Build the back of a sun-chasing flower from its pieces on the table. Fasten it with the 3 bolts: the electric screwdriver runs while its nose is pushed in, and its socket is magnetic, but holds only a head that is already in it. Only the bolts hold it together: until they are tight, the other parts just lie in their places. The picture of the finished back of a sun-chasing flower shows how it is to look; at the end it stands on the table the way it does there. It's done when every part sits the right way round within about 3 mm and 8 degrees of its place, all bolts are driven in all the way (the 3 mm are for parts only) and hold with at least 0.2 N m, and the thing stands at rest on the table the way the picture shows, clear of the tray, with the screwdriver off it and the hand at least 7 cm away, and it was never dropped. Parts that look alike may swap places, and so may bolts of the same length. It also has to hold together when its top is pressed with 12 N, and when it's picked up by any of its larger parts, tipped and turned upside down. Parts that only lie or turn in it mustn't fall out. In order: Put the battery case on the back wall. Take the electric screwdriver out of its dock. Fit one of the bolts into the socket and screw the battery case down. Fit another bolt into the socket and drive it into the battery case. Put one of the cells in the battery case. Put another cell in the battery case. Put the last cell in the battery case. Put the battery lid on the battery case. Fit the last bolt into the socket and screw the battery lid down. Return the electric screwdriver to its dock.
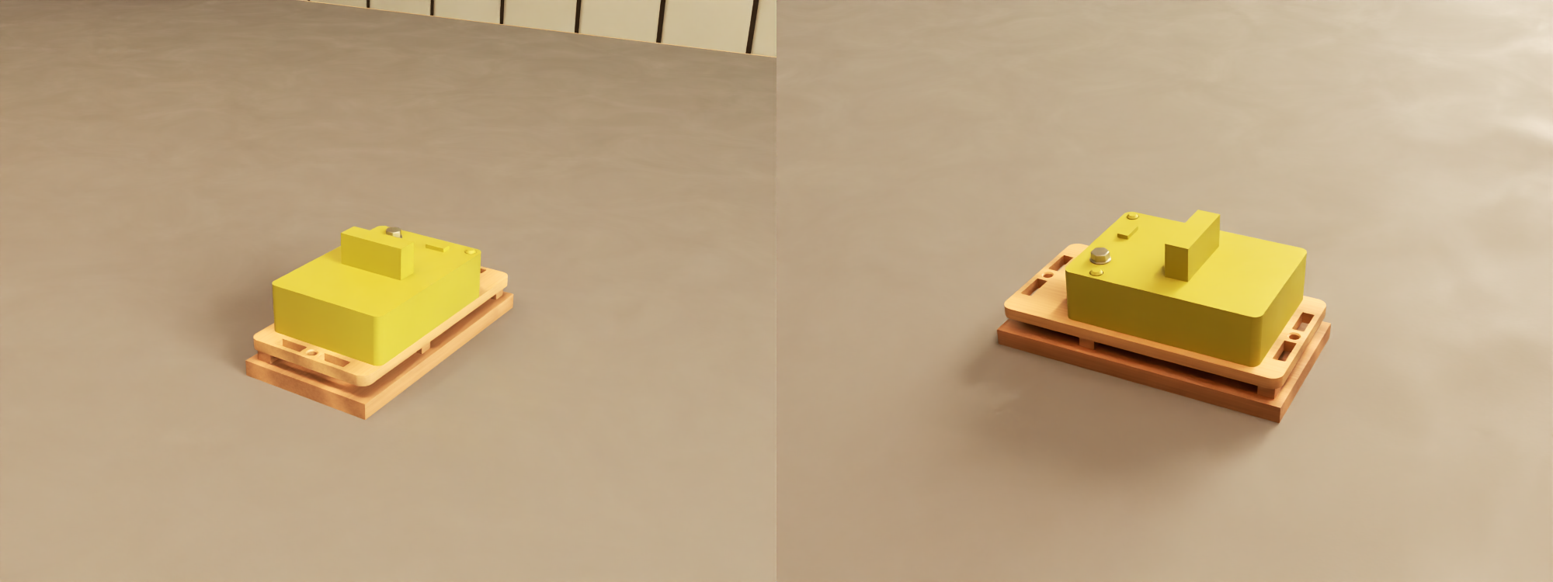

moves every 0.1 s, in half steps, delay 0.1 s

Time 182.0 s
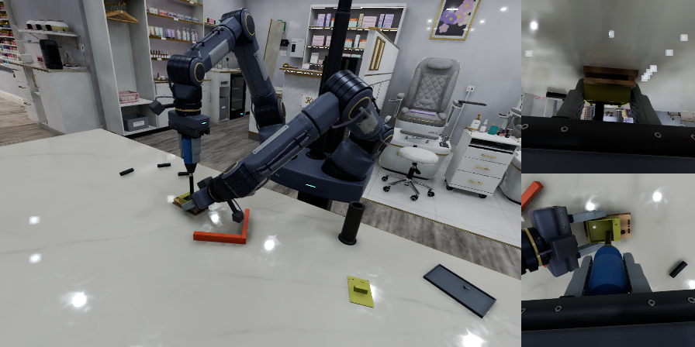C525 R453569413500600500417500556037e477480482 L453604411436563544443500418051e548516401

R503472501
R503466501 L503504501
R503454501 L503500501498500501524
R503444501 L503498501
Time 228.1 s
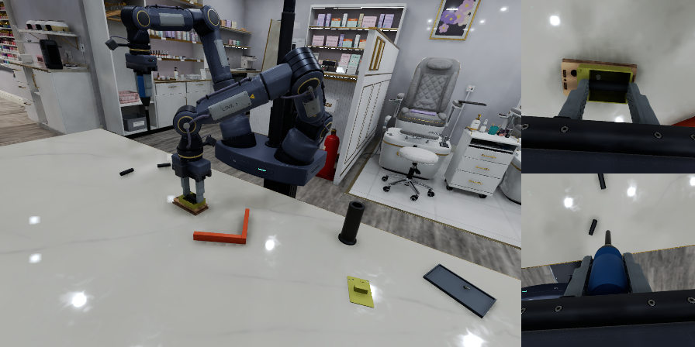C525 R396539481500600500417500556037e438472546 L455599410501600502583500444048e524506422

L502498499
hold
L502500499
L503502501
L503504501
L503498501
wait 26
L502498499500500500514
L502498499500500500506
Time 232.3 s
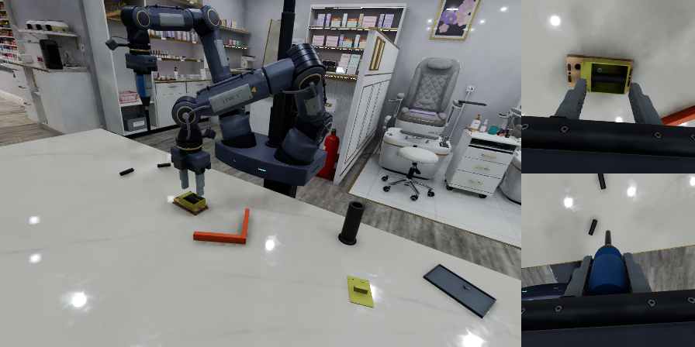C525 R396539481500600500417500556037e438472546 L455592410501600502583500444053e525504423

L503492501
hold
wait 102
R497496499 L498498505500498500495
R483496493 L487498524500492500500
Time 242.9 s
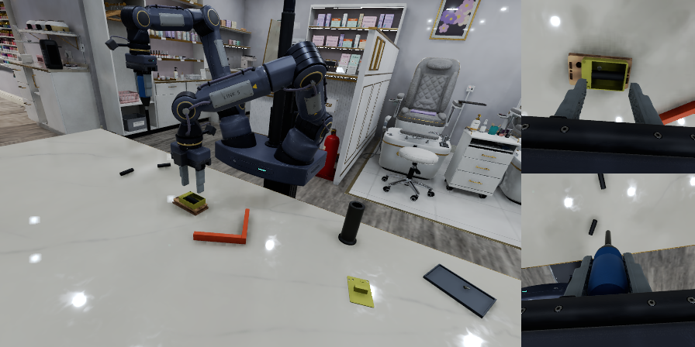C525 R396539481500600500417500556037e438472546 L455590410502600502583500444053e525503424

R462498484 L474500545498482501495
R438498473 L460500567498474501500
R420496466 L451498583498468501495
R413496463 L446498589498464501500
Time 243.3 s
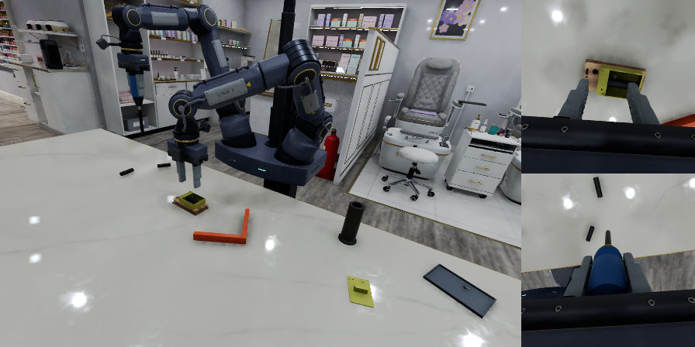C525 R389539477500600500417500556037e435473540 L450590418501600502588500453048e521502427

R415496462 L446498593498462501495
R432498469 L446498589500462500495
R452498477 L445498591500464500500
R477496489 L447500591498464501495
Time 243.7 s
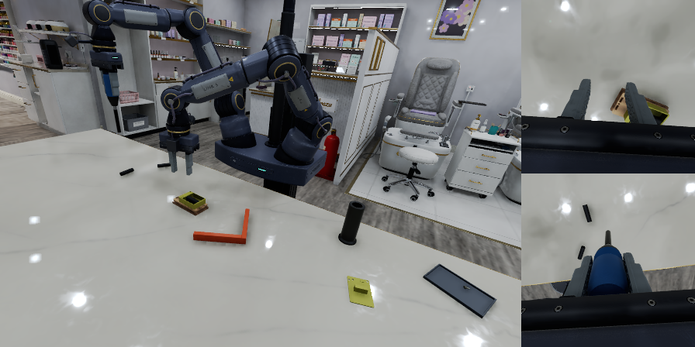C525 R372539470500600500417500556037e427477525 L438590436501600501598499478043e510500435

L447500591498464501495
L448498588499462503495
L448498588499464503495
L447498591500464500495
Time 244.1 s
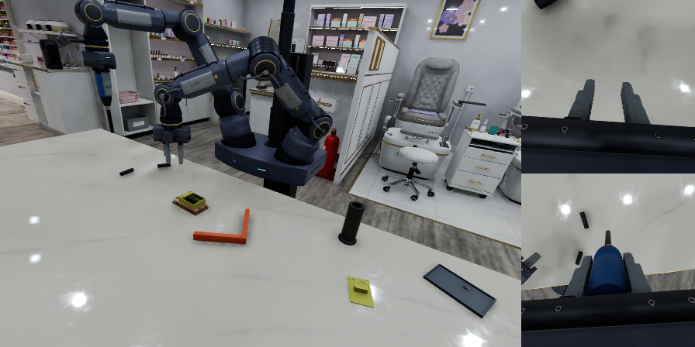C525 R368539468500600500417500556037e426479522 L427590455501600501600499504033e498501446

L445498589500464500495
L446498587499462503495
L450502586499464503495
L458518572498470501495
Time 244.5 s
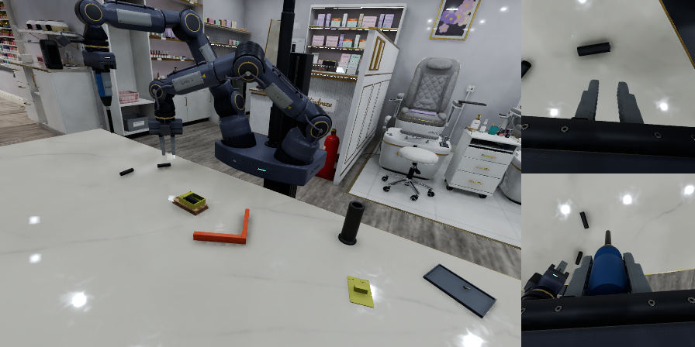C525 R368539468500600500417500556037e426479522 L415591473500600500595500530023e488505459

L466534554500478500495
L483542529501488502495
L497534510501496502495
L503520501501500502496
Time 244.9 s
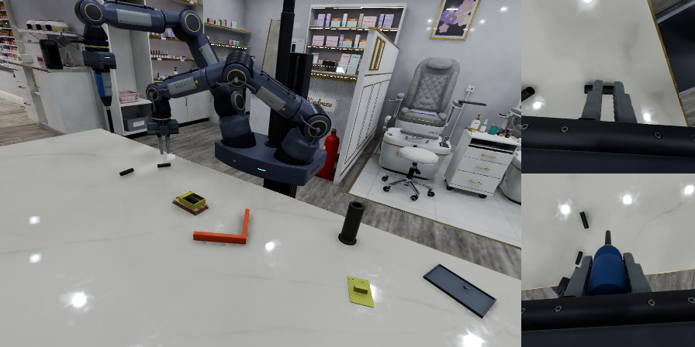C525 R368539468500600500417500556037e426479522 L408596484500600500589500545013e480511469

L503506501500500500497
L503498501500500500497
L503498501
hold
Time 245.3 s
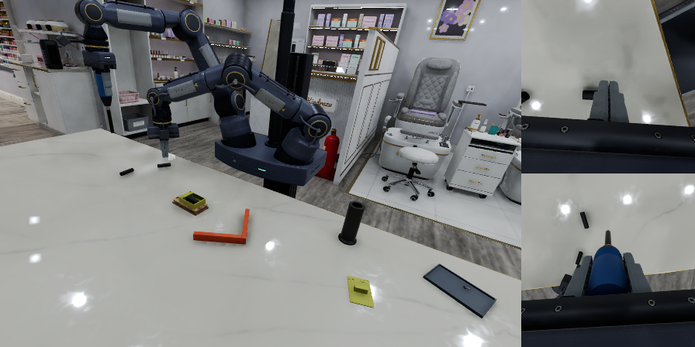C525 R368539468500600500417500556037e426479522 L408599485500600500589500545000e480512469

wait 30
L501500497
L502500493
L503502490501498502500
L503502490
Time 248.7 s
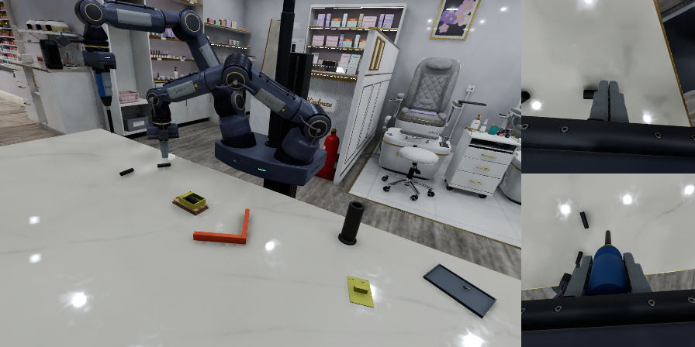C525 R368539468500600500417500556037e426479522 L408600484500600500589500545000e479513468

L502502489498498501500
L500502489
L501504491500498500500
L501504491
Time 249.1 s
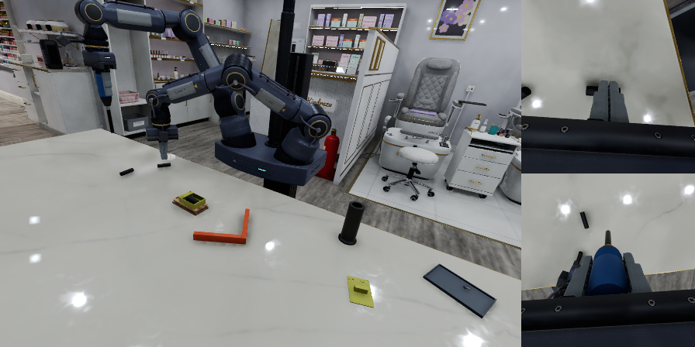C525 R368539468500600500417500556037e426479522 L408600482500600500589500546000e480513467

L503502490500498500500
L503502490
L503504490500498500500
L502506493
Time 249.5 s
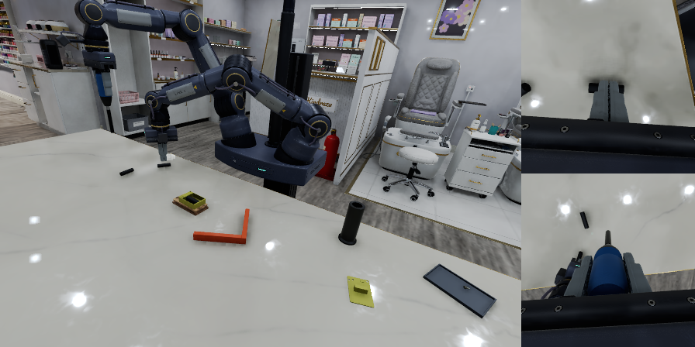C525 R368539468500600500417500556037e426479522 L408601480500600500588500548000e480514466

L503508497
L502510499
L503510501
L502510499
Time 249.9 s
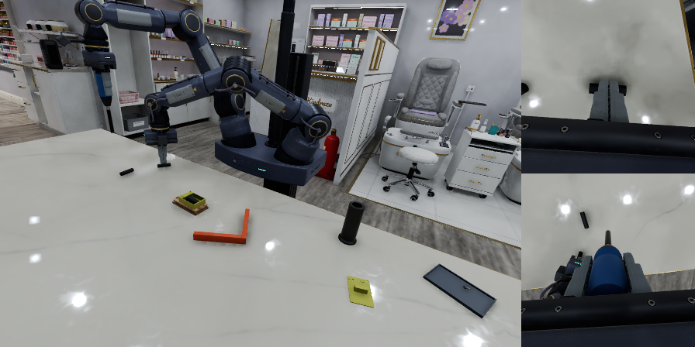C525 R368539468500600500417500556037e426479522 L408603479500600500588500548000e479515466

L503498501
hold
L503498501
hold
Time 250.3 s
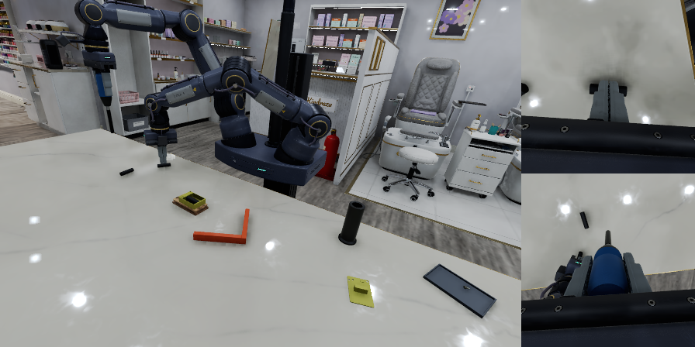C525 R368540468500600500417500556037e426479522 L407603479500600500588500548000e479515466

hold
hold
hold
hold
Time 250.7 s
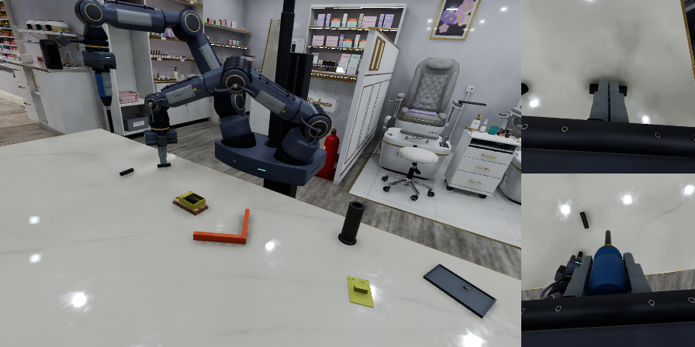C525 R368539468500600500417500556037e426479522 L408603479500600500588500548000e479515466

hold
L503502501
L504502499
L506502494
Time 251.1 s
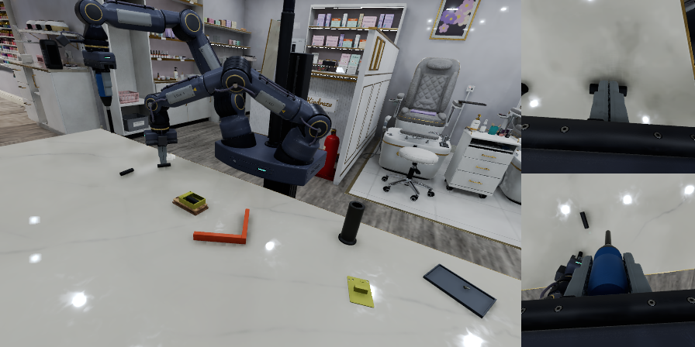C525 R368539468500600500417500556037e426479522 L408603479500600500588500548000e479515466

L509502488
L511502488
L510502486
L510502486
